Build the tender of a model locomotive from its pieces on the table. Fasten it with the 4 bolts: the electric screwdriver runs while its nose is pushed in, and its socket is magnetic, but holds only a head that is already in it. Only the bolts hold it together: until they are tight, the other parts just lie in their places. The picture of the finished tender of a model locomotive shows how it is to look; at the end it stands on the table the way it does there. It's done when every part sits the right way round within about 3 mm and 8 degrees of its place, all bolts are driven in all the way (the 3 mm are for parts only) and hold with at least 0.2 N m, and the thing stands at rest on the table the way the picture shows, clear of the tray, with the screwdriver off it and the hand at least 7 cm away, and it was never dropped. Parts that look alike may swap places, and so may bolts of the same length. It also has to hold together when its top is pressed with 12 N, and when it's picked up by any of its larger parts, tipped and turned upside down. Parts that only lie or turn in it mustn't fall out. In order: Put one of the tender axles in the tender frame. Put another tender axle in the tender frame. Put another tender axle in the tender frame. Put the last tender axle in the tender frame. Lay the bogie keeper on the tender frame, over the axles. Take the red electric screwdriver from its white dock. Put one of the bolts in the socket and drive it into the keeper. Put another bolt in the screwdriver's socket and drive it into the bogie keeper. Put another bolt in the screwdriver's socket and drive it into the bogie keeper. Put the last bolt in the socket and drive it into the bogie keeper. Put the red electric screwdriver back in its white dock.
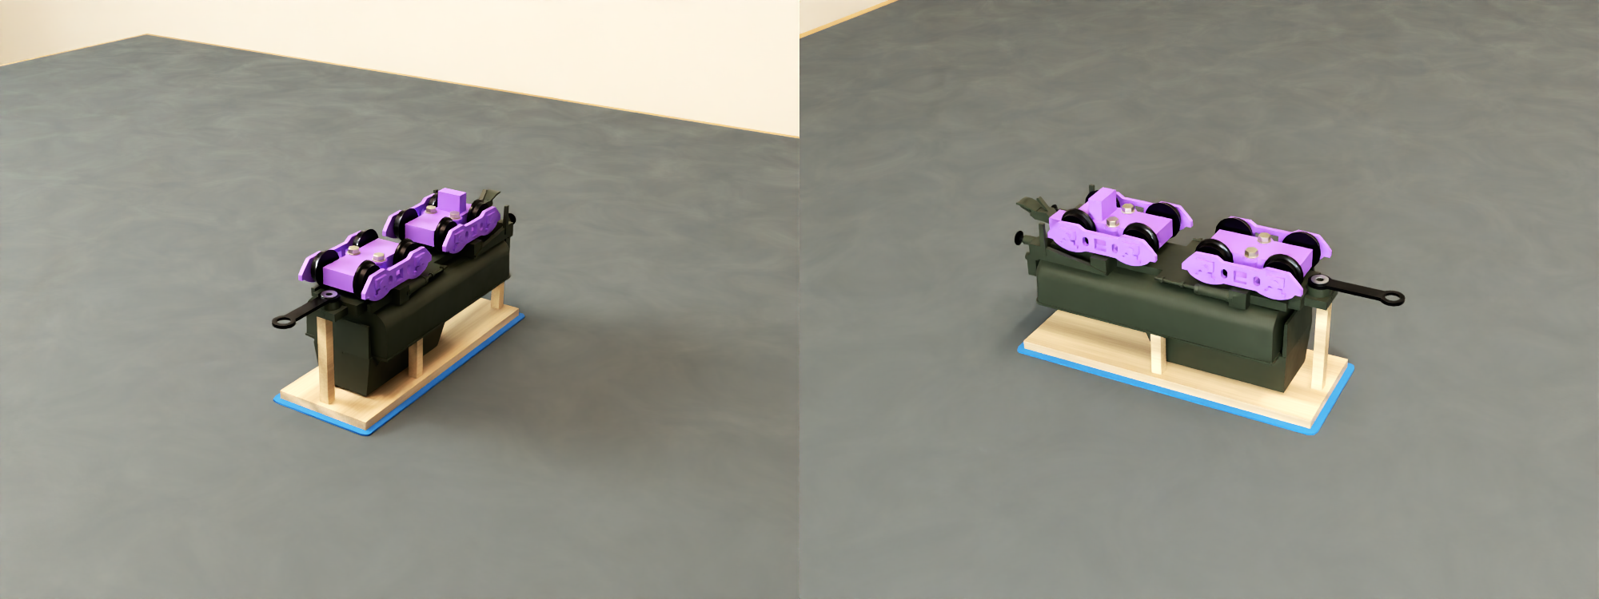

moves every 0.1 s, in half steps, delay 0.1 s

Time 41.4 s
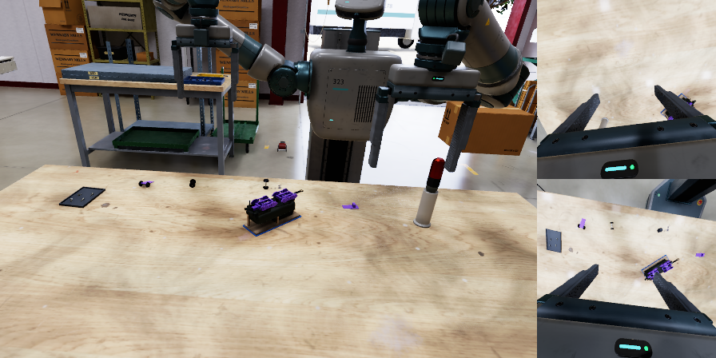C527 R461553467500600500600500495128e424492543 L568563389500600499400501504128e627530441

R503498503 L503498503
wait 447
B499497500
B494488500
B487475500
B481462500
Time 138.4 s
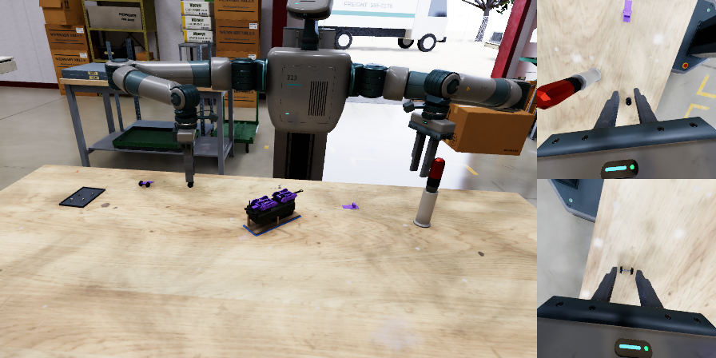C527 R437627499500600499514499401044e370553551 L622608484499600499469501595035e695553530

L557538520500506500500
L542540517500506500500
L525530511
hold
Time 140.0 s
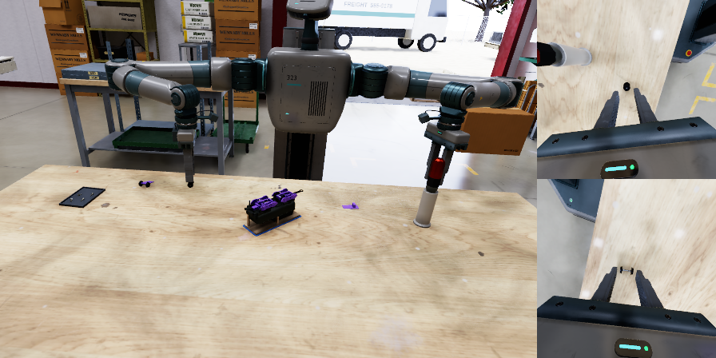C527 R437627499500600499514499401044e370553551 L633616488499600499473501596035e699554541

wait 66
R501502501
R501508501
R501512501501500499500
R499514501
R499512501
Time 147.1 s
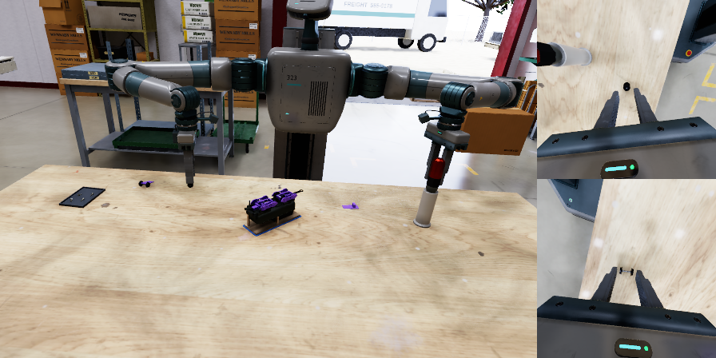C527 R437629499500600500514500401044e370554551 L633616488499600499473501596035e699554541

R499512501
R500508503
hold
R500500500
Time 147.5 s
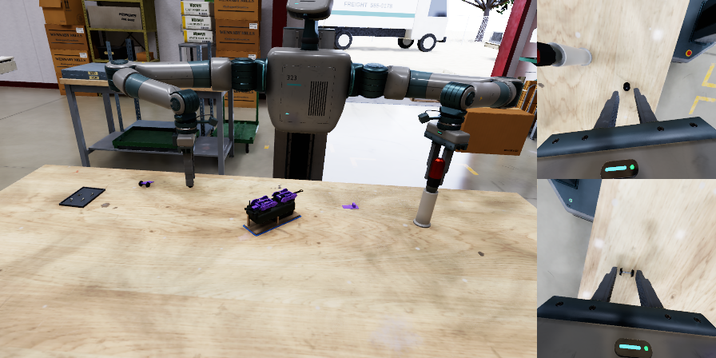C527 R437631499501600500514500401044e370554551 L633616488499600499473501596035e699554541

hold
R500498500500498500484
hold
hold
hold
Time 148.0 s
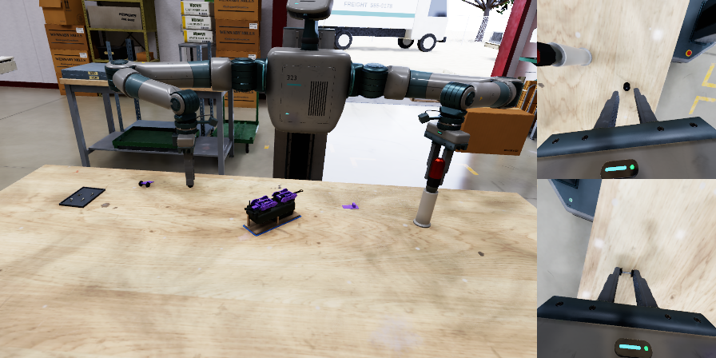C527 R437631499501600500515500401032e370554551 L633616488499600499473501596035e699554541

R500500503500500500495
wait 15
R500498500
R500482500
R501460496
R514442486500510500500
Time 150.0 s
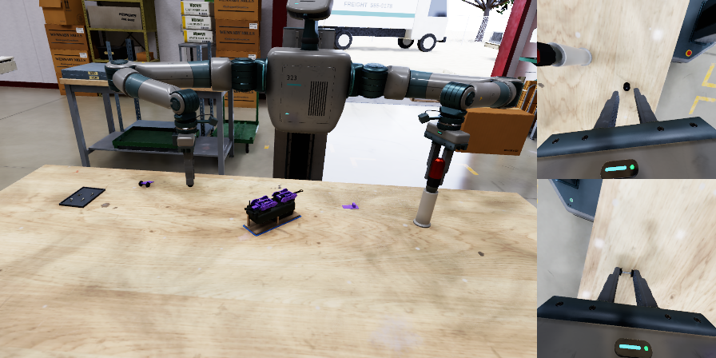C527 R437628499501600500515500401032e370554551 L633616488499600499473501596035e699554541

R532438476500526500500
R549448462501544501500
R558460456501560501500
R562472452500570500500
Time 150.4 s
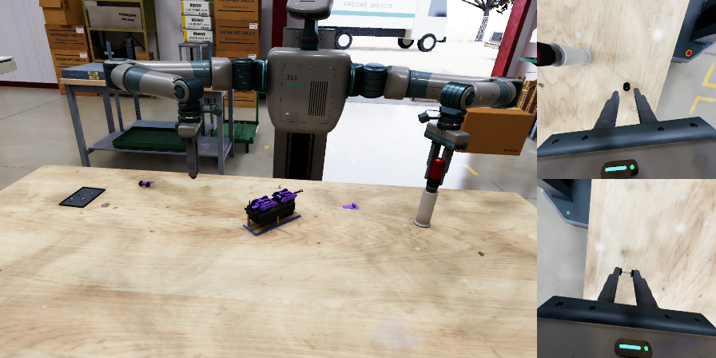C527 R444619493500600501492501400032e373551539 L633616488499600499473501596035e699554541

R562476455499574501500
R562480457500574500500e539484412
R561478459500574500500
R559478455500574500500
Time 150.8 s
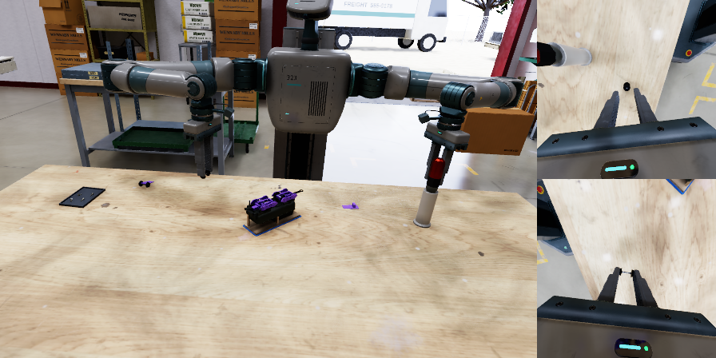C527 R455615485500600501449501414032e380549524 L633616488499600499473501596035e699554541

R561478453499574501500
R561480453497574500500
R561478453497574500500
R558478453499574499500
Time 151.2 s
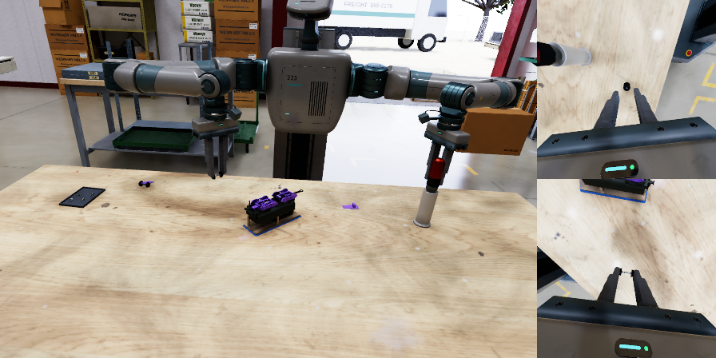C527 R466612477500600500417500445032e388547510 L633616488499600499473501596035e699554541

R558478453500574500500e554480435
R561480453500574500500
R564480453499574501500
R565482452499574501500
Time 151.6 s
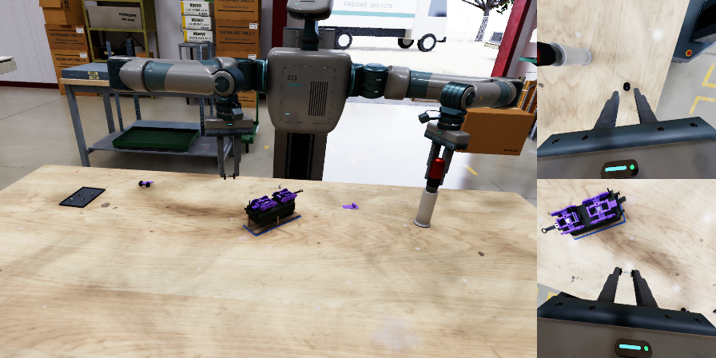C527 R477608468500600500401500487032e398543499 L633616488499600499473501596035e699554541

R564482453497574500500
R562484455499574499500
R562486455499574499500e559482452
R561490453500574500500
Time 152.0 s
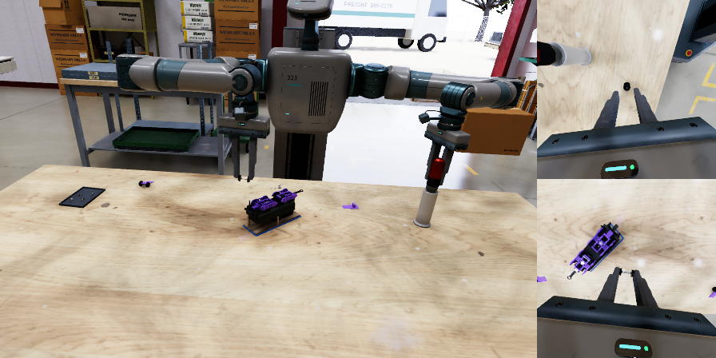C527 R489606460500600500405500532032e409541489 L633616488499600499473501596035e699553541

R561494450500574500500
R559500452497570500500
R558502453497566500500
R548510463497548500500
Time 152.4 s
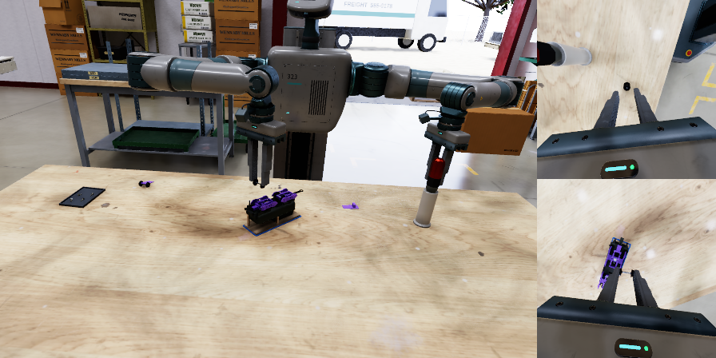C527 R500606451500600500427500569032e420539482 L633616488499600499473500596035e699553541

R535520476499526499500
R520528489
R507528496
R500520500
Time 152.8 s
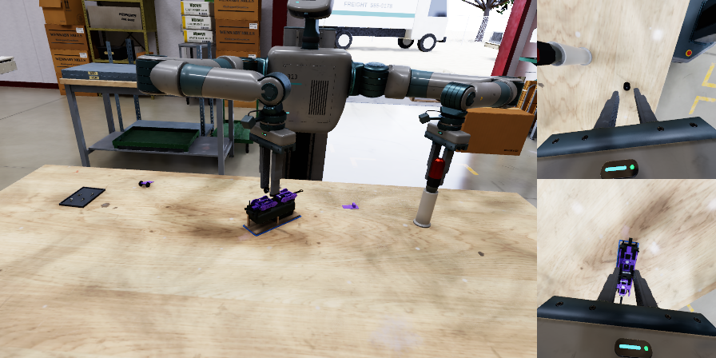C527 R505610447500600500436500577032e425541479 L633616488499600499473501596035e699553541

hold
hold
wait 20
R499500501
R499506501
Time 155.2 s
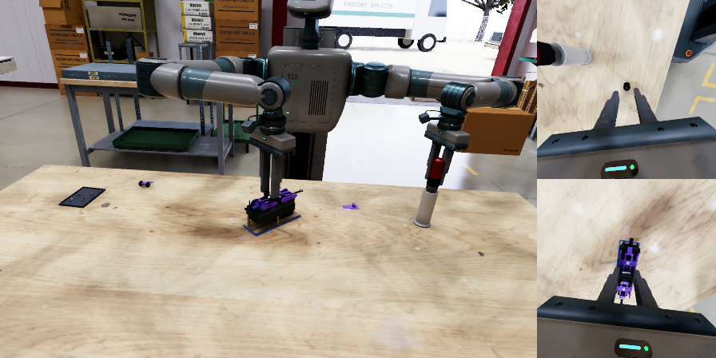C527 R505611447500600499435501576032e425542479 L633616488499600499473501596035e699553541

R499510501
R499510501
R497506503
R497504503
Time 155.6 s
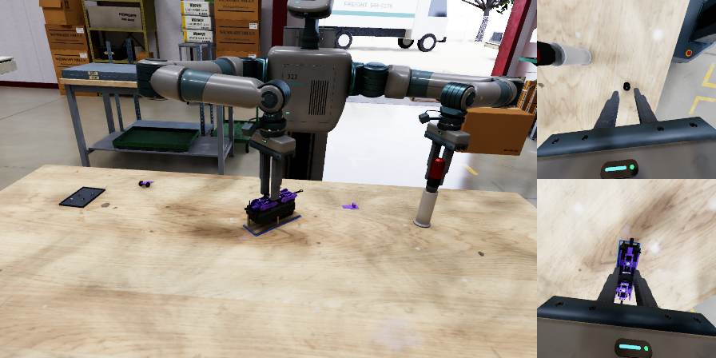C527 R505613447500600500435500576032e425543479 L633616488499600499473500596035e699553541

R496504501
R497506500
R497506500
hold
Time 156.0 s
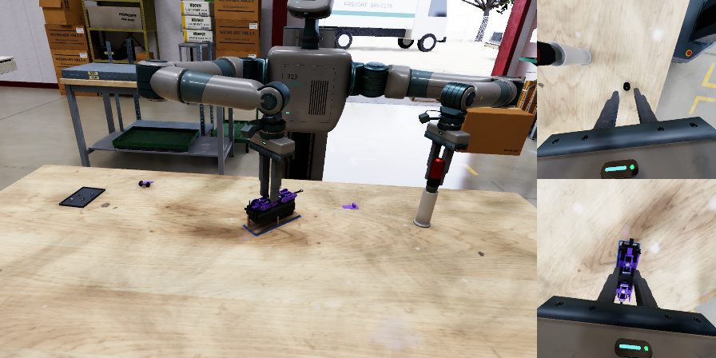C527 R504614447500600499435500576032e425544479 L633616488499600499473501596035e699553541

hold
hold
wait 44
R499498501500500500514
R500498503500500500504 L499510504
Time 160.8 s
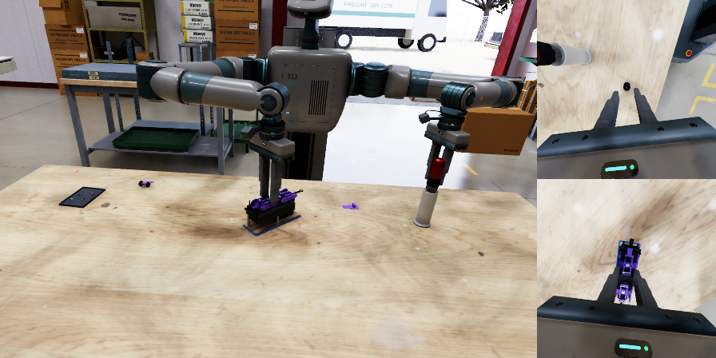C527 R504614447500600499435500576037e425544479 L633616488499600499473501596035e699553541

L499526504
R500498503500500500493 L496540504
R499496501 L496544501499500499500
R499494501 L494538503
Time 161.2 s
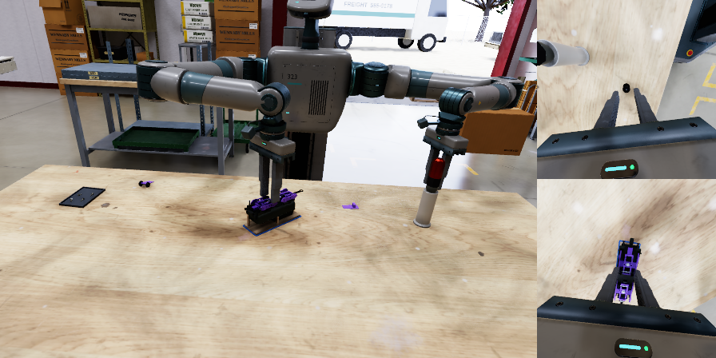C527 R505614447500600500435500576039e425544478 L633622488499600499473500596035e699554541

R497488500 L496530501
R496470504 L497522503
R490452507 L499516501
R468452521497496500500 L500512500
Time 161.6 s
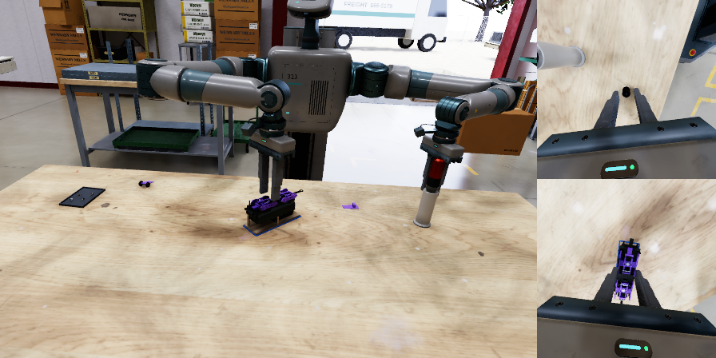C527 R504610448500600499435500576039e424541479 L633627488499600499473501596035e699555541

R438464537496492501504e444476537 L500510500
R410482548494488503500
R394496553493484501497 L500502503500502497483
R388508555493482501500
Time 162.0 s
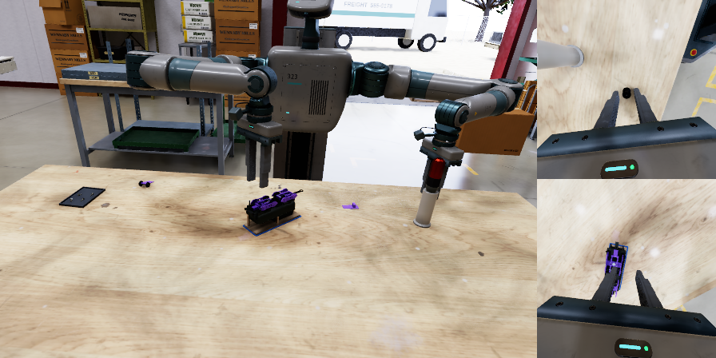C527 R491606454499600496431502572040e412539487 L633629488499600499474501596027e699556541

R387512554493480504500 L500498503500500500500
R388514553493480504500
R391516553493482504500e413514594
R391518555493482504500
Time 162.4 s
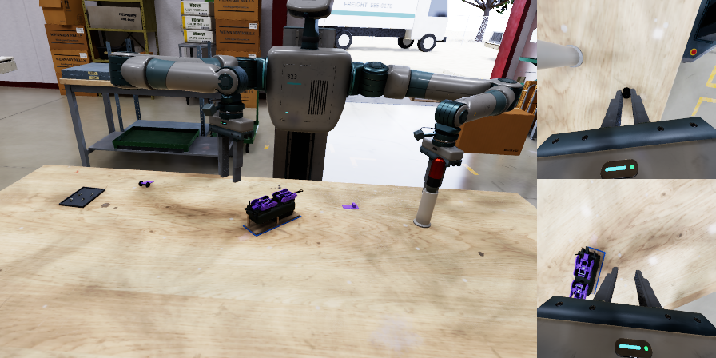C527 R471608463498600491423505563040e394542503 L633629488499600499474501596019e699555541

R390516557493482504505
R390516557494482506500
R391516555493482507497
R394514555493480507500
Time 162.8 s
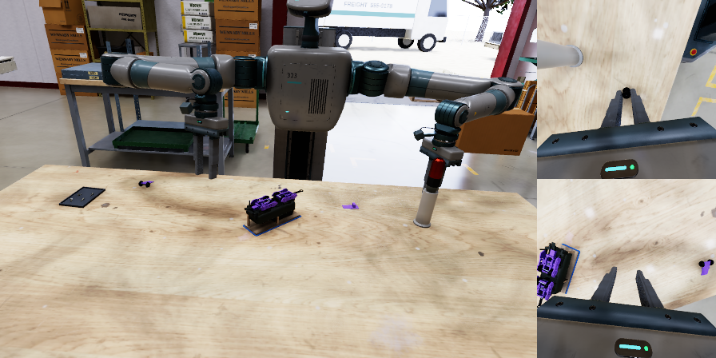C527 R452612473497599486416505554042e380545524 L633629488499600499474501596019e699555541

R395514557492480506500
R394512555492482506500
R393512554493482507500
R394512555493482507500
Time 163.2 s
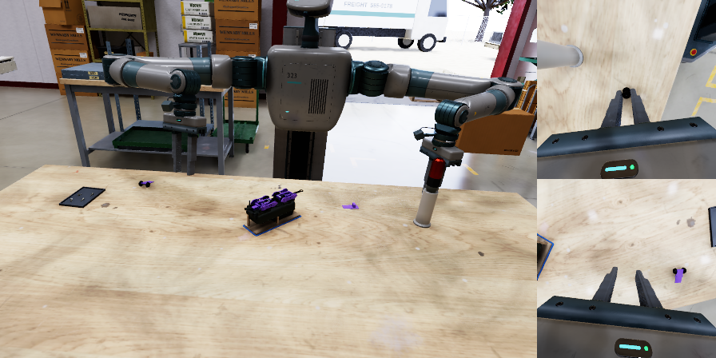C527 R433614482495598480410504543042e371549549 L633628488499600499474501596019e699555541

R395514557493482507505
R398514557493482507500e489522647
R404512554494484506500
R414510547494486506497
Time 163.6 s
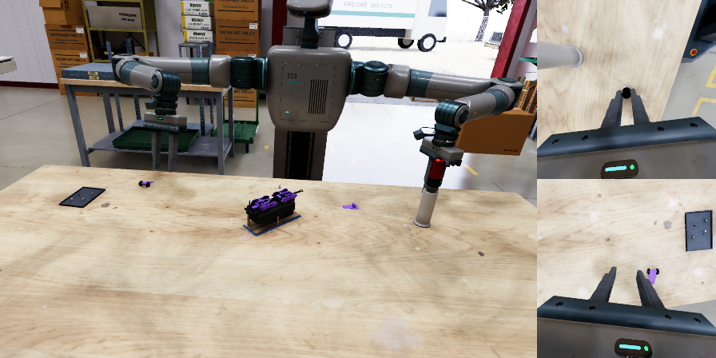C527 R415617492494597476406502533047e368552575 L633629488499600499474501596019e699556541

R424508540494488506500e509514599
R436508533496490504500 Le499496496
R449506526497492506500e510512561
R468502516
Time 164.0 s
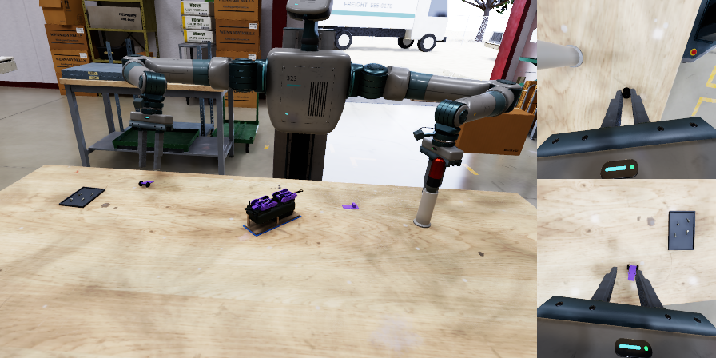C527 R403618498493596473404501526044e369553591 L633628488499600499474501596019e699556541

R483502509
hold
R500498503500500500500
R501498501
hold
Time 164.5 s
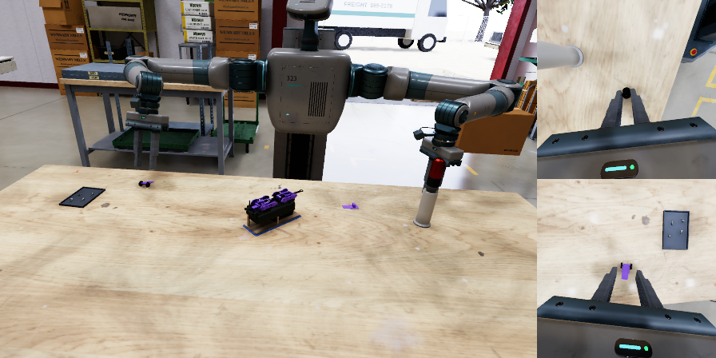C527 R401619498493596473403500525044e370554593 L633628488499600499474501596019e699557541

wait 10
L501500501
L506500503
L513500504
L518502507
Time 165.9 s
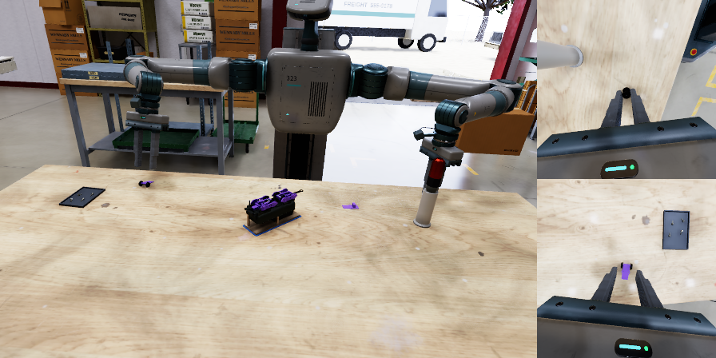C527 R401619498493596473403500525044e370554593 L633629488499600499474501596019e699556542

L524504507
L525508508
L527512507
L524514507
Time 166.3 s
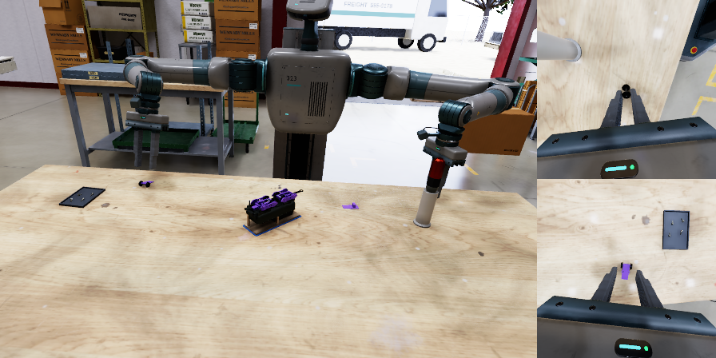C527 R401619498493596473403500525044e370554593 L637629489499600499473501596020e700556546

L521518507
L518520507
L514520506
L508514503499500499507
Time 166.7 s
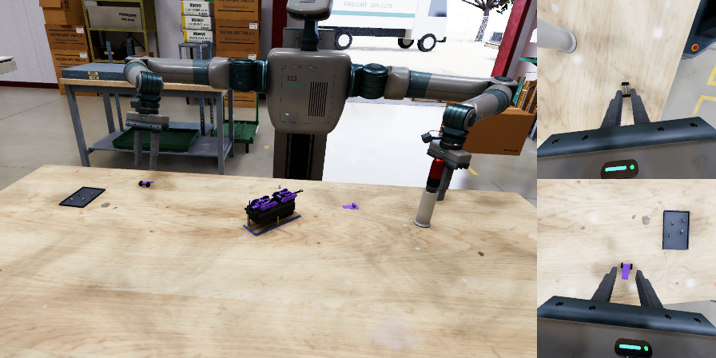C527 R401619498493596473403500525044e370554593 L641632490499600499474501596020e701556550

L504510501
L501504501500500500509
L501496501
L500484503500500500508
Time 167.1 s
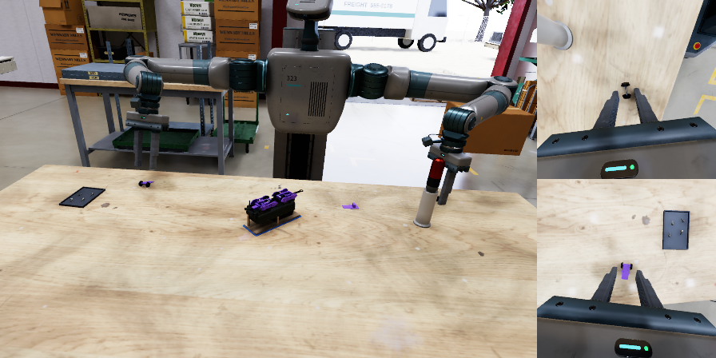C527 R401619498493596473403500525044e370554593 L642634490500600499474501596036e701556550

L493472501
L480460500
L476464499500474500500
L484478499500432500500
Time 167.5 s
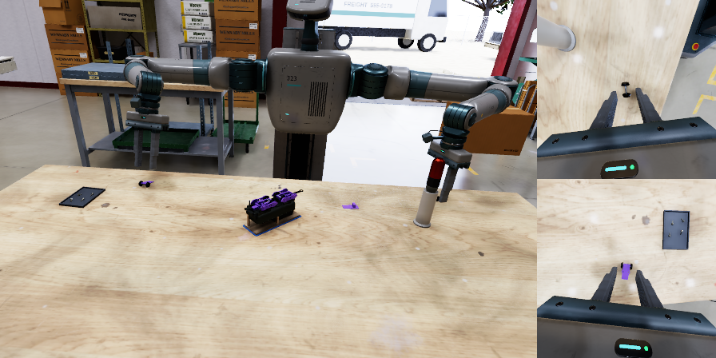C527 R401619498493596473403500525044e370554593 L640629490500600499473501596044e701555548

L496492501500394500500
L501498501500376500500
L501498501500372500500
L501498501500370500500
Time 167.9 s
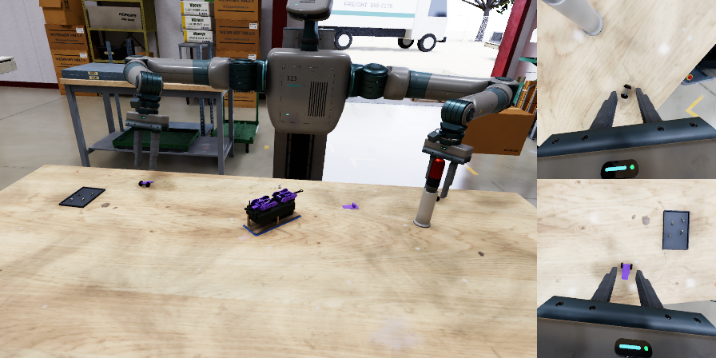C527 R401619498493596473403500525044e370554593 L639628490501600499423501563044e700556547

L501498501500370500500
L501500501500372500500
L500500500500398500500
L500500500500442500500
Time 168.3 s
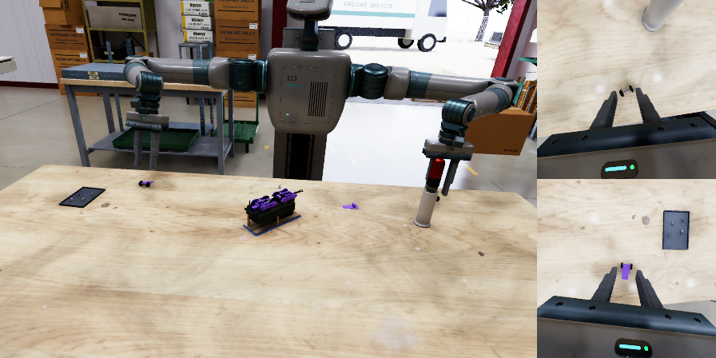C527 R401619498493596473403500525044e370554593 L639628490501600500400501490044e700556547

L501498501500478500500
L501498501
hold
hold
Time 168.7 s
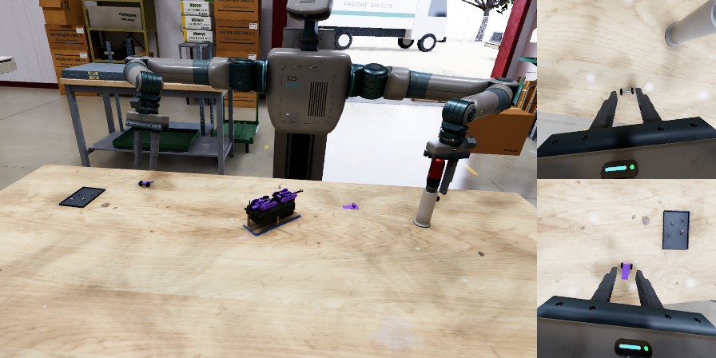C527 R401619498493596473403500525044e370554593 L639628489501600500403501474044e700556547

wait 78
L500500503
L500506503499502501500
L500510503
L499512501499504501500
L499510501
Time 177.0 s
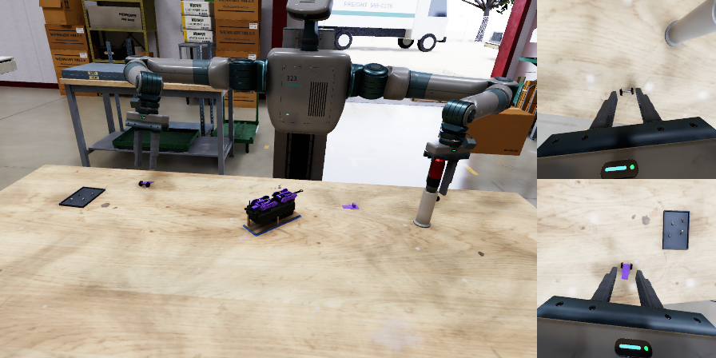C527 R401619498493596473403500525044e370554593 L639629489501600499403500475044e700556548

L499508501
L500508500499502499500
hold
hold
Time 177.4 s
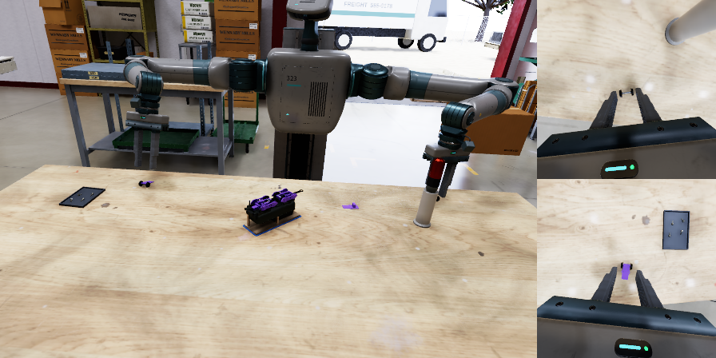C527 R401619498493596473403500525044e370554593 L638631489501600499403501476044e700556547

hold
L499498501500500500484
hold
hold
hold
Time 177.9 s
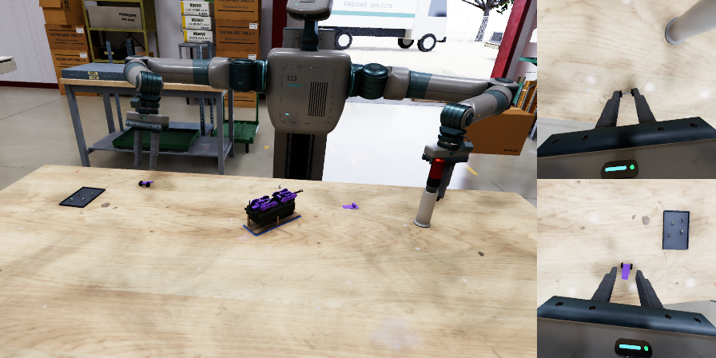C527 R401619498493596473403500525044e370554593 L638631489501600499403501477032e700556547

L501498501
L501498501500500500495
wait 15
L500490500
L499468501
L492440497499502501500
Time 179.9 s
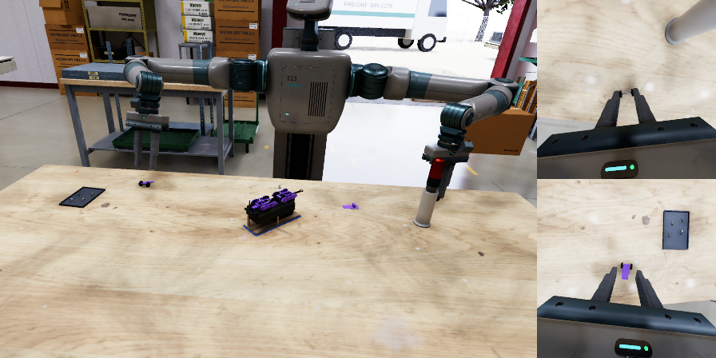C527 R401619498493596473403500525044e370554593 L638630489501600499403501477032e700556547

L476414496500508500500e494484475
Re500500500 L456404487500514500500
L433408479500520500500e476486411
Re500510500 L417426470501524501500
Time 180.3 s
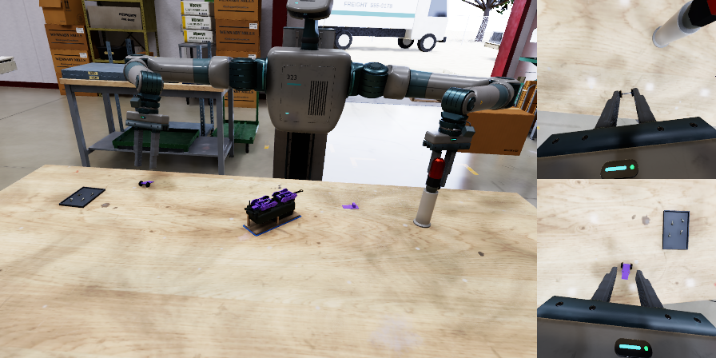C527 R401619498492596473403500525044e370554593 L633616488501600498402500482032e699554539

L397446465501528501500e450490366
L384470461503528500500
L378484458500528500500
L377490456500526500500
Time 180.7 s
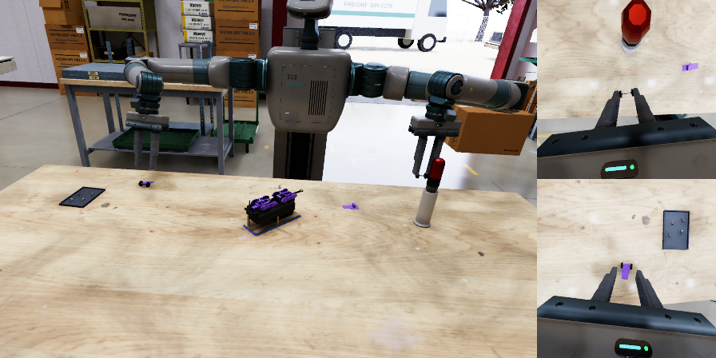C527 R401619498492596473403500525044e370555593 L615607481501600499400501498032e688554515

L377492459499528501500e409496370
Re500494500 L375492458499528501500
L375494461499528501500
L375498463499526501500
